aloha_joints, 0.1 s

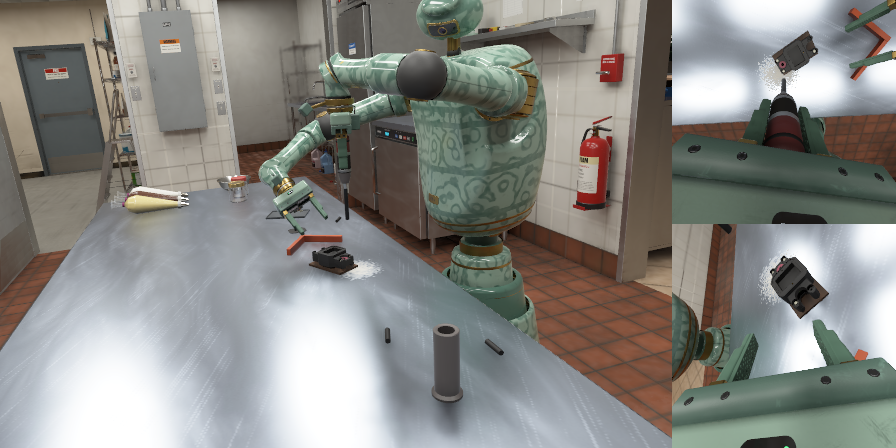R joints 83 30 -99 68 -64 79 -91, 496 -73 91, -36 70 -62, 91 12 -40, 70. L joints 111 29 -90 108 138 -113 -80, 440 87 280, 1 0 -100, -29 -96 0, 34. Torso joints 292. Base. Camera 785 1241 480, -25 -93 -28, -96 28 -8
[1.938, 0.501, -1.565, 1.891, 2.410, -1.965, -1.393, 0.31, 1.446, 0.519, -1.722, 1.195, -1.122, 1.379, -1.582, 0.64, 0.292, 0.000, 0.000, 0.000]

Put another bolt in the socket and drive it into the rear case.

[1.941, 0.501, -1.565, 1.891, 2.413, -1.966, -1.393, 0.21, 1.521, 0.637, -1.801, 1.288, -1.161, 1.374, -1.236, 0.57, 0.292, 0.000, 0.000, 0.000]
